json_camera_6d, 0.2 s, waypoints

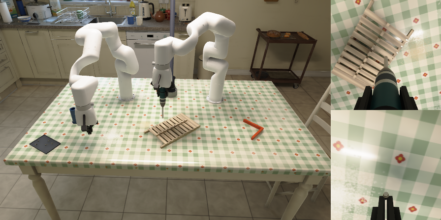R -418 107 1247, 0 82 57, -99 9 -14, 2. L -16 -97 1249, 0 83 56, -95 -17 25, 34. Camera 891, 1 -82 -57
{"right": {"position": [-0.418, 0.107, 1.247], "rotation": [0.166, 0.563, -0.809, -0.986, 0.091, -0.139], "gripper": 0.002}, "left": {"position": [-0.016, -0.097, 1.249], "rotation": [-0.306, 0.536, -0.787, -0.952, -0.172, 0.254], "gripper": 0.034}}

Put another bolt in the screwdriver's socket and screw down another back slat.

{"right": {"position": [-0.382, 0.097, 1.253], "rotation": [0.447, 0.490, -0.748, -0.894, 0.251, -0.370], "gripper": 0.000}, "left": {"position": [-0.016, -0.098, 1.248], "rotation": [-0.306, 0.535, -0.787, -0.952, -0.172, 0.253], "gripper": 0.000}}
